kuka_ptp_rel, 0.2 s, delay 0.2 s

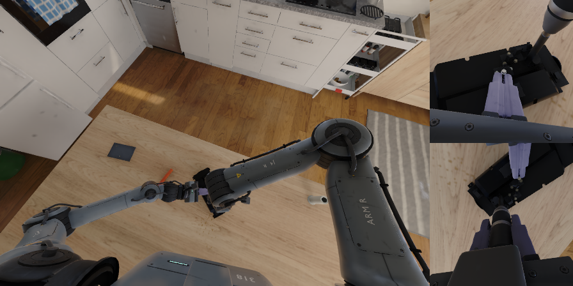R joints 86 3 -114 124 -71 -15 103, 228 -13 180, -2 -1 -100, 96 27 -3, 30. L joints 0 50 -57 114 -23 -12 -161, 254 57 66, 18 -75 -64, -97 -23 0, 2. Torso joints 672. Base. Head 10 68. Camera 216 10 860, 37 7 -93, 18 -98 0

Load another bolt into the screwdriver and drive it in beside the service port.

R: PTP_REL {A1 0.07, A2 0.09, A3 0.04, A4 0.12, A5 -0.03, A6 0.04, A7 0.03}
R: GRIP(1.1)
L: GRIP(2.9)
